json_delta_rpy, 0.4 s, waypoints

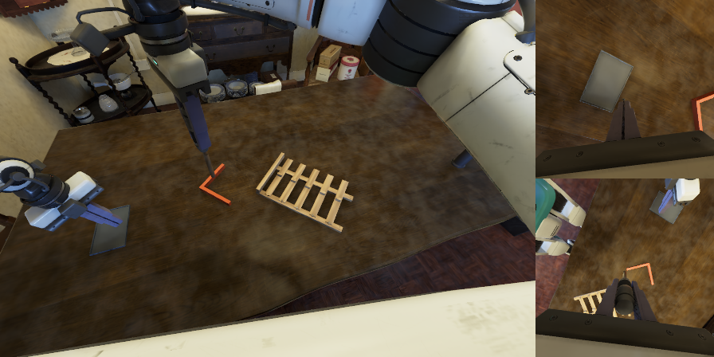R 478 89 331, 0 0 -100, 87 50 0, 29. L 452 393 76, 10 -14 -99, 68 -71 17, 2. Base. Head -7 53. Camera 144 -9 610, 60 -8 -80, -13 -99 0

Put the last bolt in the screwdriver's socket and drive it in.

{"right": {"position": {"x": 0.1, "y": 0.0, "z": 0.7}, "grip": 0.00}, "left": {"position": {"x": 6.2, "y": -69.6, "z": 12.9}, "rotation": {"roll": -7.1, "pitch": -17.2, "yaw": -21.0}, "grip": 0.00}, "base": {"forward": 0.1, "left": 0.0, "turn_left": 0.0}}
